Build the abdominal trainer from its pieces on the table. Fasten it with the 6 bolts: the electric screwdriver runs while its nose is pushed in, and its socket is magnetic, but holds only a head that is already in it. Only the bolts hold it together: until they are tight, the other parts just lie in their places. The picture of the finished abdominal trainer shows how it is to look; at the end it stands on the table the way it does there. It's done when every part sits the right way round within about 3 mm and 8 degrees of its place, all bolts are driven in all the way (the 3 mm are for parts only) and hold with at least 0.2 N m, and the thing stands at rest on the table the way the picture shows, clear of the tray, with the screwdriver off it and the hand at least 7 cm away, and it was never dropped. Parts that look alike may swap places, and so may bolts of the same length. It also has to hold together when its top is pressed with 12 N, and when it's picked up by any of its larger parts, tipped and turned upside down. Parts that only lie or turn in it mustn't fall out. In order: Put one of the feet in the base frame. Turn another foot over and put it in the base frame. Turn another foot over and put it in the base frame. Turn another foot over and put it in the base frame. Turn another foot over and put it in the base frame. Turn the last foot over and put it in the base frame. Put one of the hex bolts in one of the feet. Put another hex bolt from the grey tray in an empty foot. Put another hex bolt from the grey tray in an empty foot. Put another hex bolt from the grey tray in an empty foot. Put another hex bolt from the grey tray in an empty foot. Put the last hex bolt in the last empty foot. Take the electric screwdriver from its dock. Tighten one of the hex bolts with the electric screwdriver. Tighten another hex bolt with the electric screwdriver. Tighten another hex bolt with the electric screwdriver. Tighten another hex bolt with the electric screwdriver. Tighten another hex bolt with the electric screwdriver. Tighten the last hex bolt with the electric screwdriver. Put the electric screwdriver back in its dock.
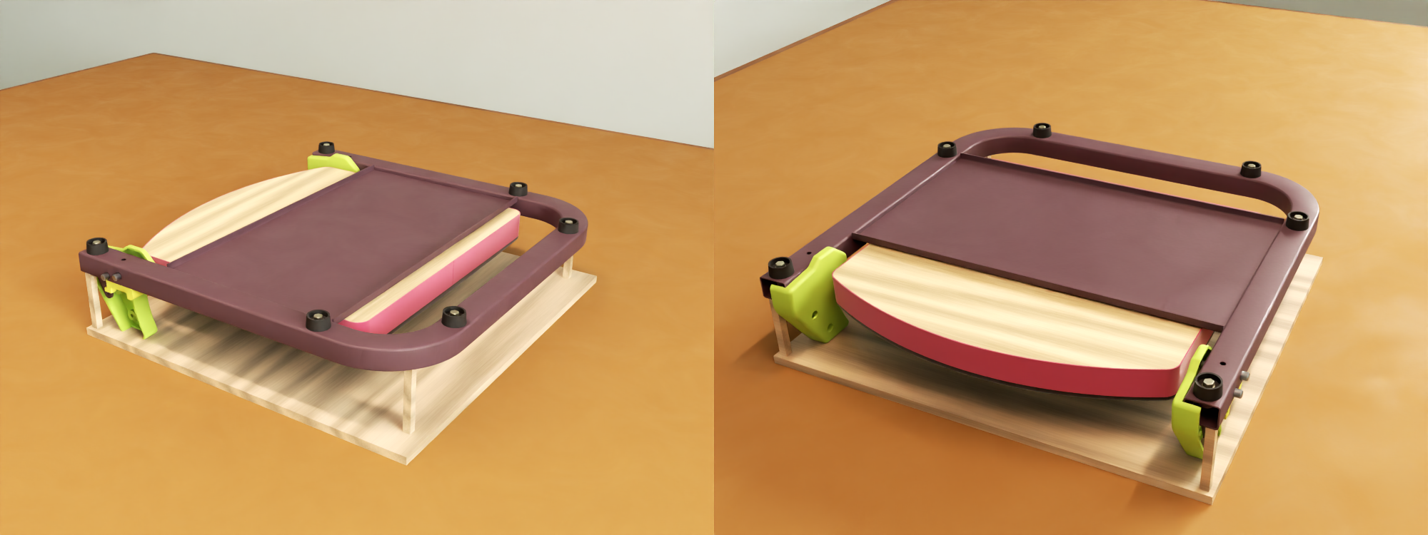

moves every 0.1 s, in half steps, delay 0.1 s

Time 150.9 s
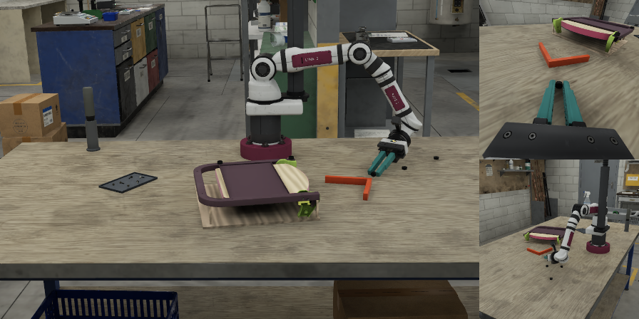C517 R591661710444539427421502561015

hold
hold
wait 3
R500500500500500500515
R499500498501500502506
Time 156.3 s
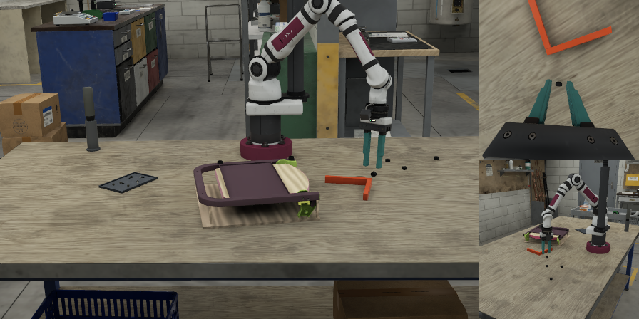C517 R591655710498600495422501563030

R501500502531500477500
R502502503528500477500
R504502502525500479500
R503504501524500481500
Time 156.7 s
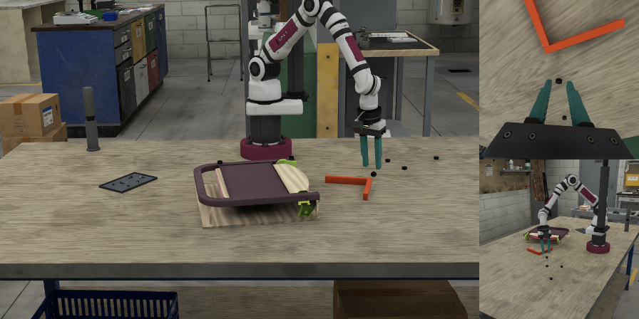C517 R592655711514598516422501563030

R501506502520500483500
R500510500515500486500
R500514500511500491500
R501514497508500493500
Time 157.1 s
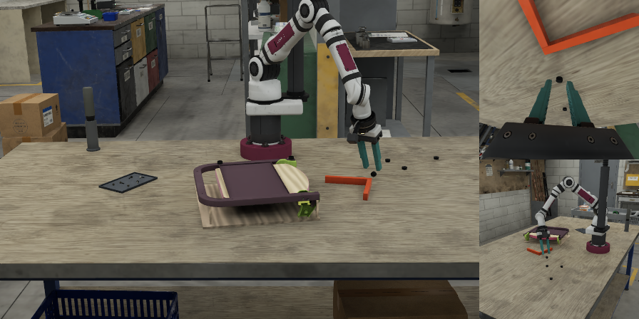C517 R592656711525592530423501563030

hold
R500504500
hold
hold
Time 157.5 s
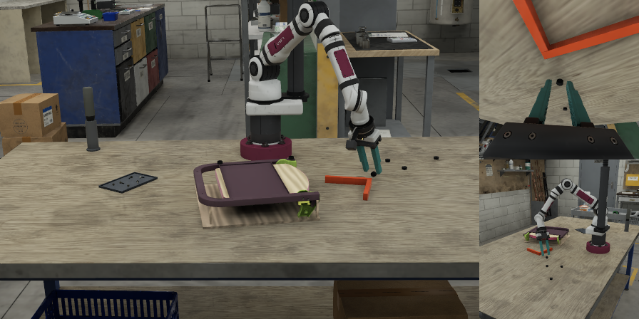C517 R593658711528590533423501563030

hold
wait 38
R500504500
R500506500
R498506501
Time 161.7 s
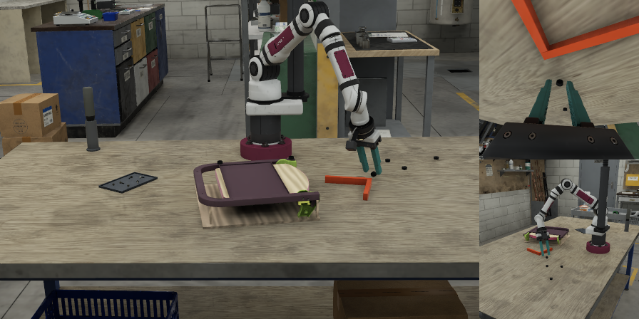C517 R593659711528590533423501563030

R498506501
R501506502
R501506502
R500508500
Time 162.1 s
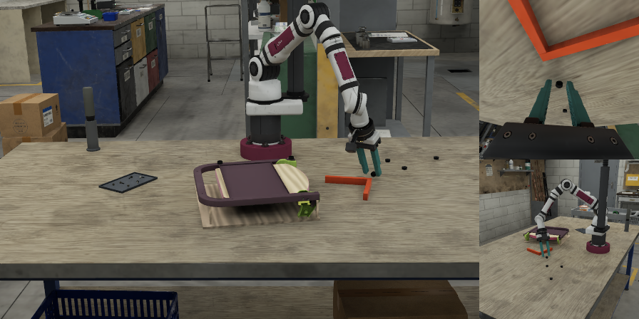C517 R593660711528590533423501563030

R500508500
R500506500
R500506500
R502506499
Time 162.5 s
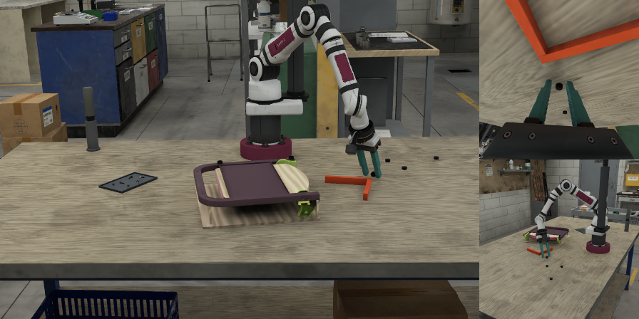C517 R592661711528590533423501563030

R502504499
R500500500
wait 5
R500500500500500500482
R502500499
hold
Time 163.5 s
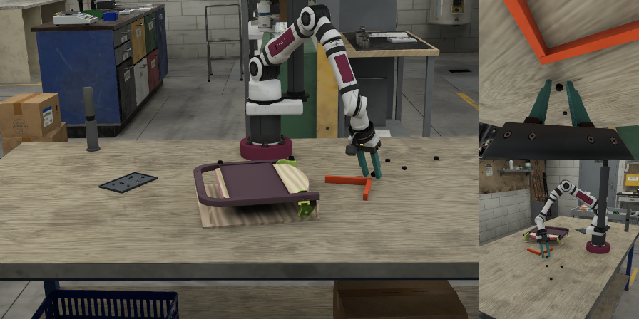C517 R592662711528590533423501563030

hold
hold
hold
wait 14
R500492500
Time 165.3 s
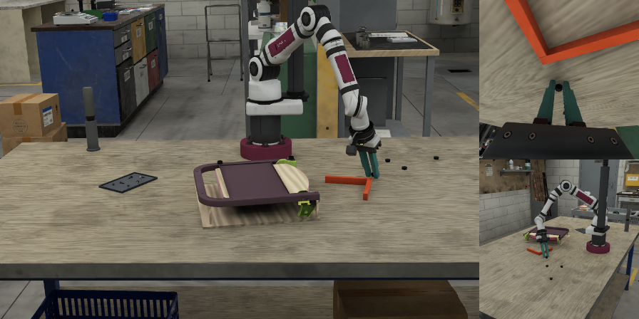C517 R593662711528590533423501563015

R502484499
R498478492496502505500
R489476481493502511500
R479476468488504516500
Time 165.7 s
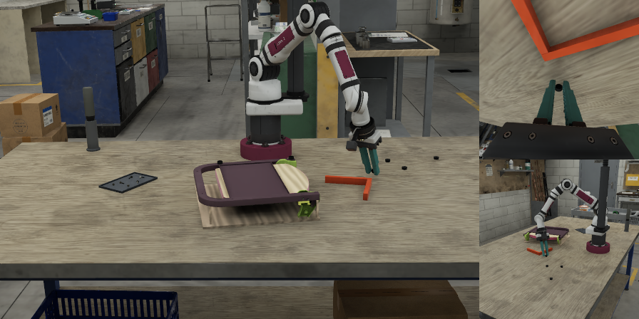C517 R592658710526591531423501564015

R470478457484504521500
R464478447479506524500
R459478441477506527500
R458478436475506528500
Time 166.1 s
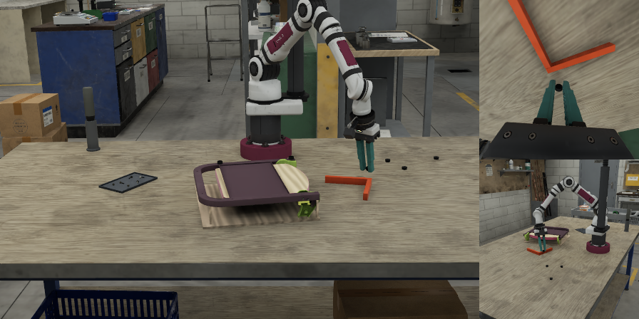C517 R585654700513597519426497567015

R458480436476508530500
R459482438476508530500
R460482440474506531500
R459484438474506531500
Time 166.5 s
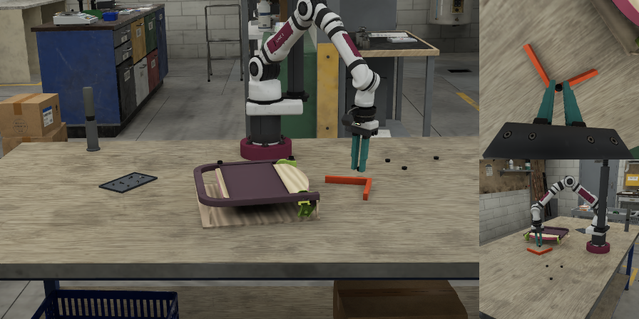C517 R577650687494600503430494571015

R458484436475506528500
R458484436475508528500
R459484438474508531500
R462484439474506531500
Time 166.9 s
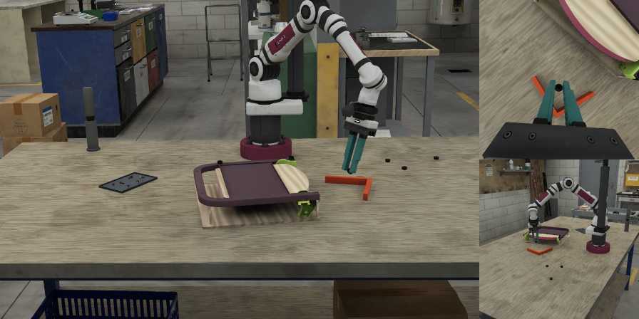C517 R567647674474596487436493576015

R464484438473506529500
R464484438475506528500
R463484441476506530500
R463482441474506531500
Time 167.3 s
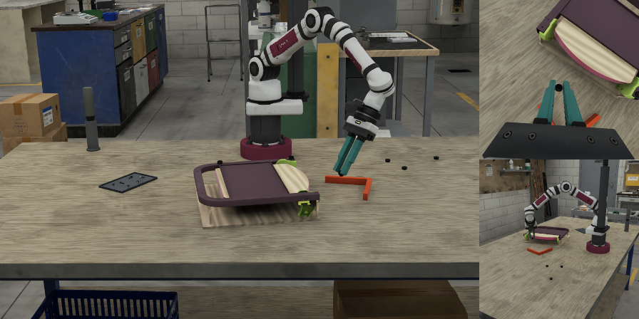C517 R559643661454585474441493580015

R462482439473506529500
R460486440473508529500
R461490442475506528500
R464490442476506530500
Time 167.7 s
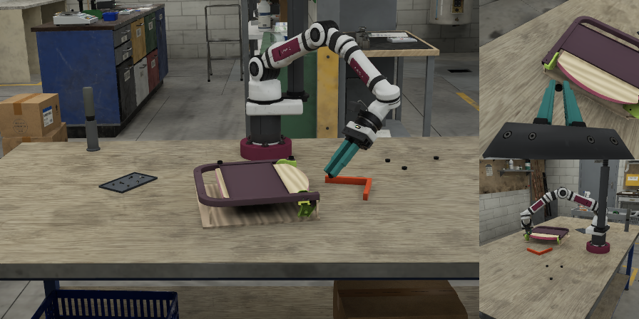C517 R551640648436568463446495584015

R465488444478506529500
R471490450478504526500
R474492455481504523500
R478498462483504519500
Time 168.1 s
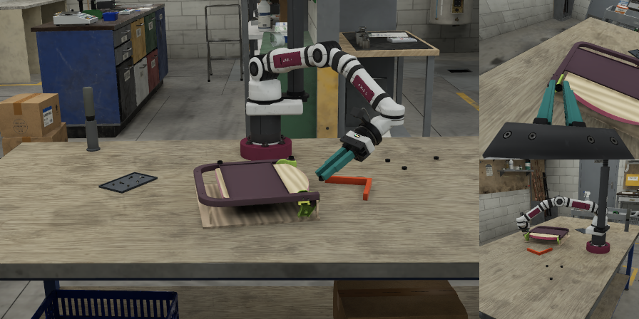C517 R544637637424549458451498587015

R482504469486502515500
R488512479489500513500
R491516489493500508500
R495512496
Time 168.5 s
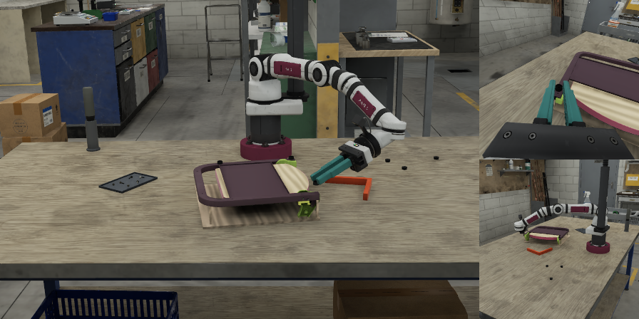C517 R540638631418537456453501588015

hold
hold
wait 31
R500502500
R502506499
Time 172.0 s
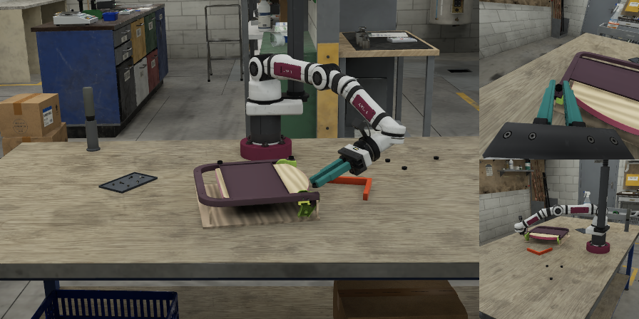C517 R540639631418536455452501588015

R501508497
R499508498
R498508501
R498508501
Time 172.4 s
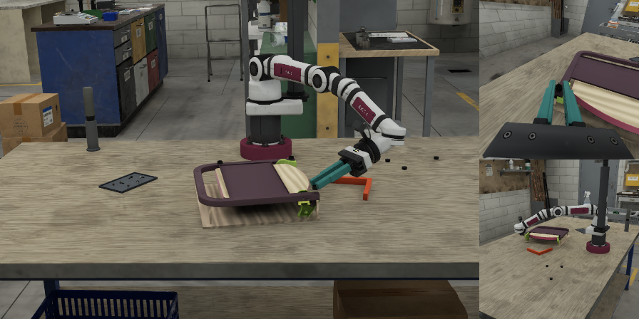C517 R540640631418536455453501588015

R498508501
R498508501
R500506500
R501504497
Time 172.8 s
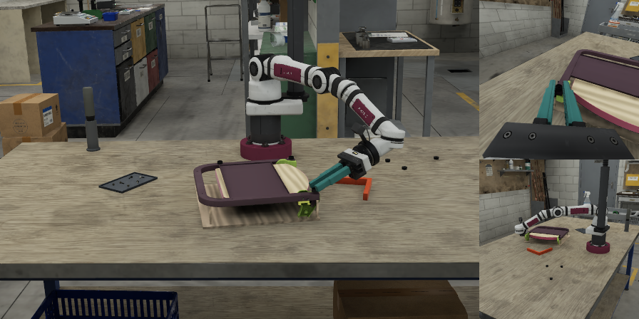C517 R539642631418536455452501588015

R501504497
R500506500
R500504500
R500500500
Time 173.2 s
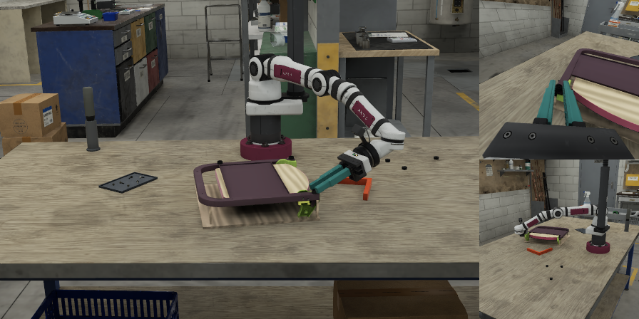C517 R539643631418536455453501588015

hold
hold
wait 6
R498500501
hold
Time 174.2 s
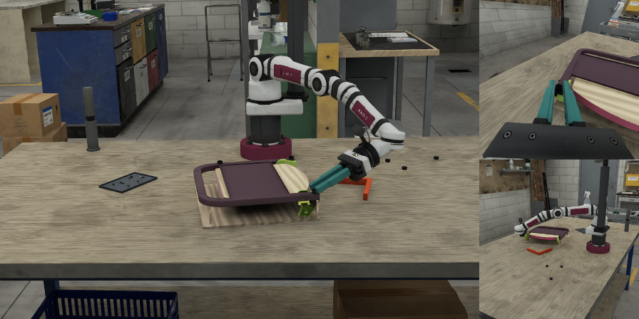C517 R539643631418536455452501588015

hold
R501500502
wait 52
R500500500500500500508
hold
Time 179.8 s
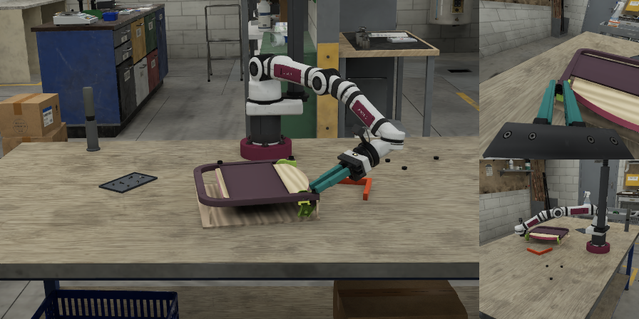C517 R539643631418536455452501588015

hold
hold
R500498500
R500490500
R500480500
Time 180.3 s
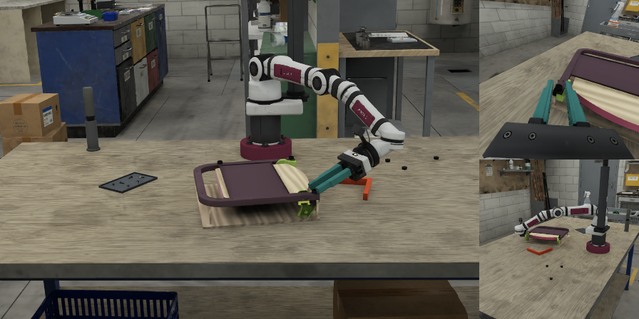C517 R539643631418536455452501588023

R508480509503498498500
R520488523509494495500
R533498536517490490500
R543506549522488487500
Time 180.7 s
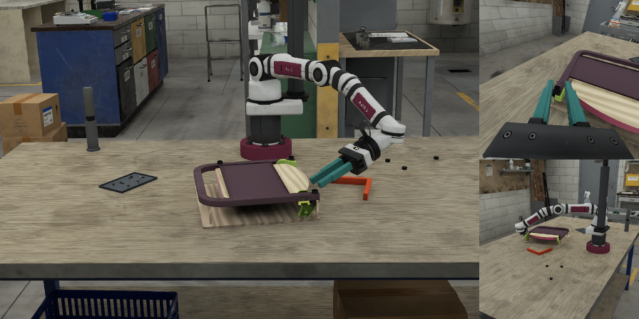C517 R541639633420538454450500587023

R550510561527486482500
R556512569528484481500
R558514568531484482500
R557516566531484482500
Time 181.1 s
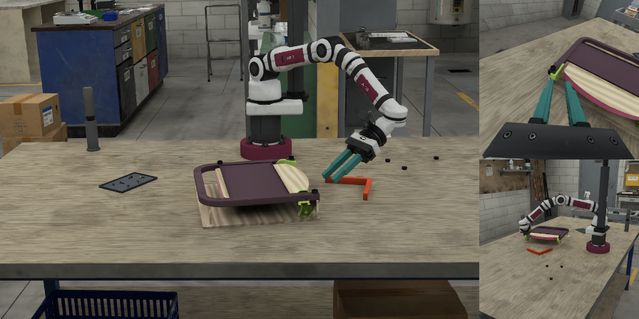C517 R552641645430555454441491580023

R558516568532482479500
R560516571532482479507
R563518572533484481500
R564518569531484482500
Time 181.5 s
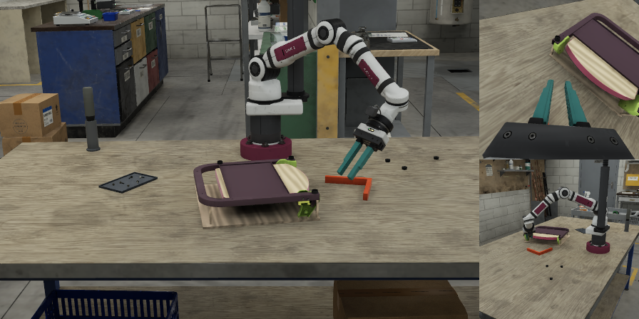C517 R564645659444572459429484569027

R562516570531482482500
R561514573532482479500
R559514574532482479500
R558514572533482481500
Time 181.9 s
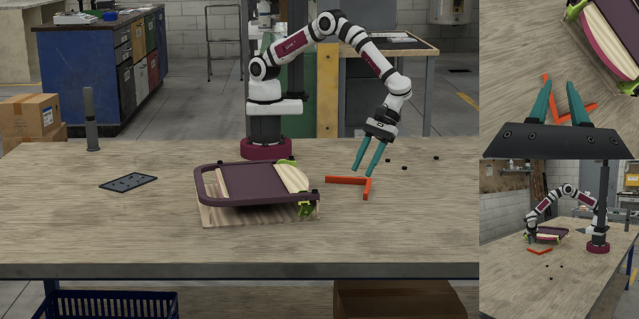C517 R577648675459586470419480555030

R558514572533482481500
R561514573532482479500
R561516573530484480500
R558516572531484482500
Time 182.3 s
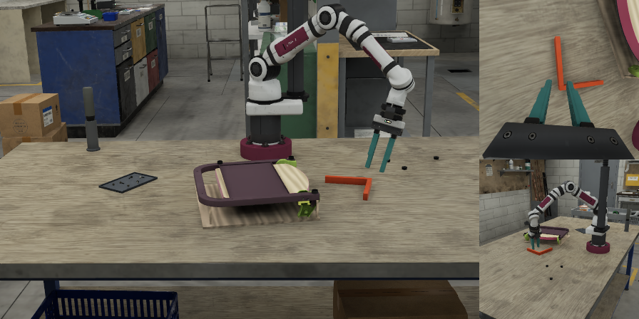C517 R590651690474595485410482540030

R560514571533482481500
R563512572532480479500
R562512570532482479500
R558512568530482480500
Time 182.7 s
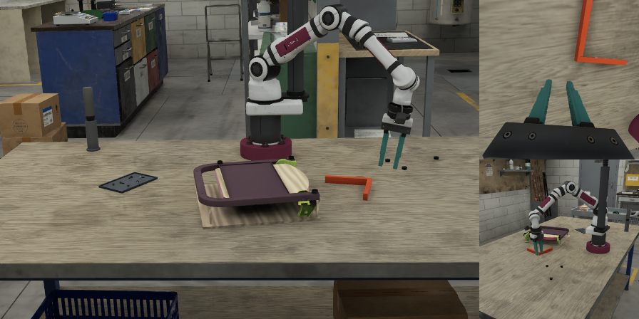C517 R602654706487599503404487525030

R553512564528484481500
R550514559525486483500
R542514552521488485500
R534512543518490487500
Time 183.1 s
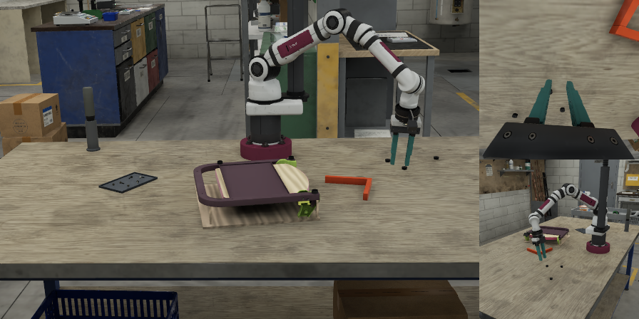C517 R613656719497598521401495512030

R523514531516492491500
R513514522510494494500
R505510513
hold
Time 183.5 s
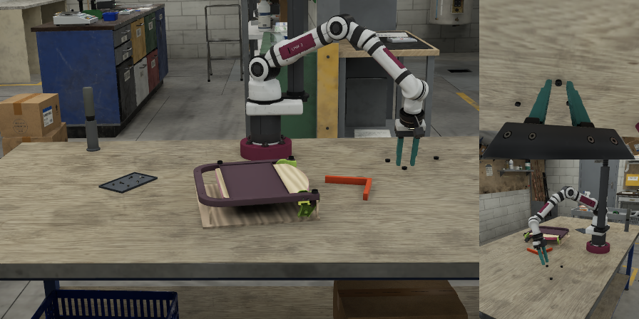C517 R618659727502595531400500505030

hold
hold
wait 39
R500504500
R499508503
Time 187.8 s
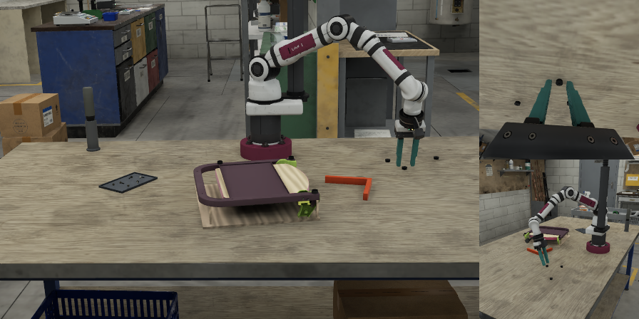C517 R619659727502595532400501505030

R499508503
R501508502
R500508500
R500508500
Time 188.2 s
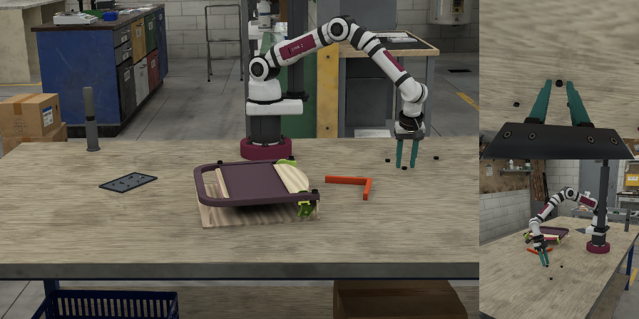C517 R619661728502595532400501505030

R501506502
R501504502
R500504500
hold
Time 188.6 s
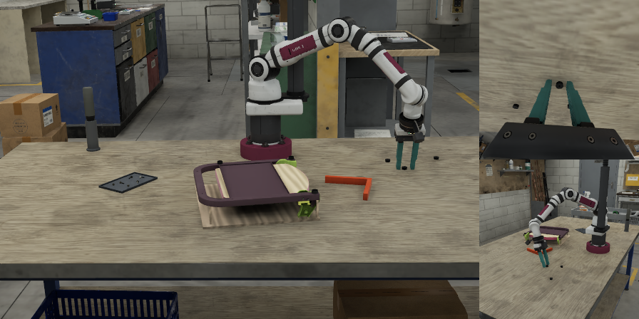C517 R619662728502595532400501505030

R500502500
R500500500
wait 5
R500500500500500500483
hold
hold
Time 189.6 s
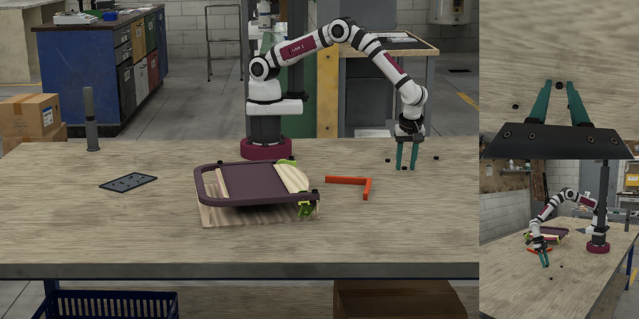C517 R619662728502595532400501505030

hold
hold
hold
R500500500500500500496
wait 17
R500498500
R500494500
R500490500497500499500
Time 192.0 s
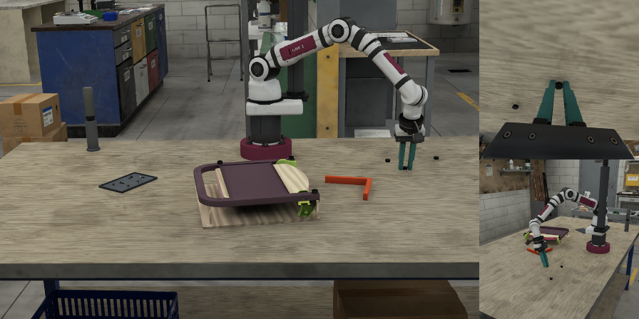C517 R619662728502595532400501505015

R500490500491502501500
R500492500483502503500
R499494498475502505500
R501496497468504505500
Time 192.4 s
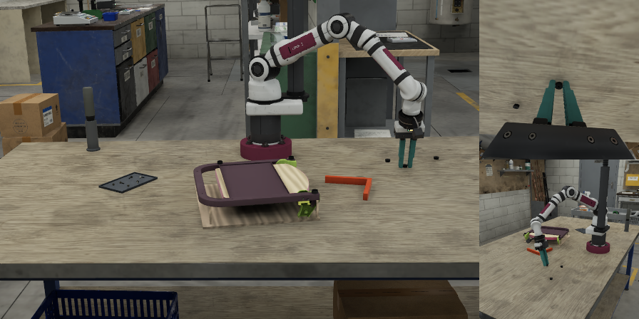C517 R619660728502597525400501506015

R501498497464504505500
R501498497462504506500
R499500498462504506500
R499498498462504506500
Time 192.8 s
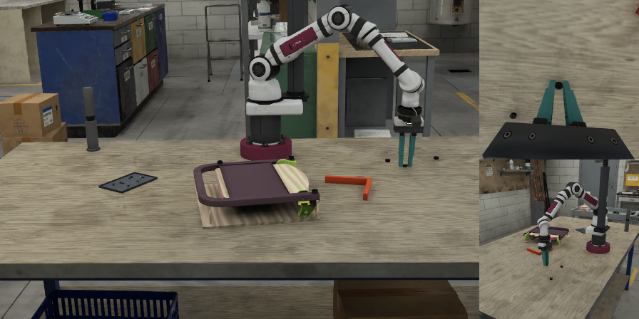C517 R619660726499600501400499509015

R499498498462504506500
R499498498462504506500
R499498498462506506500
R499498498461506504500
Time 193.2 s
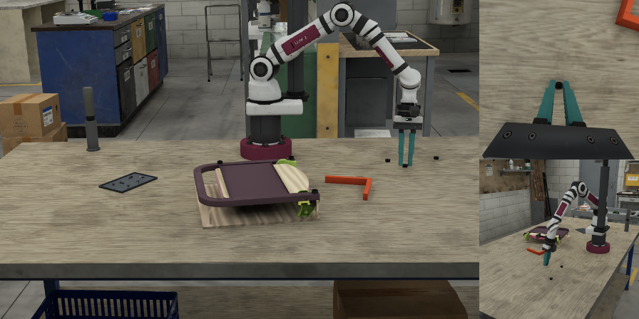C517 R618660726494596474401497512015

R500498500461504504500
R500496500461504504500
R500496500461504504500
R499496498462504506500
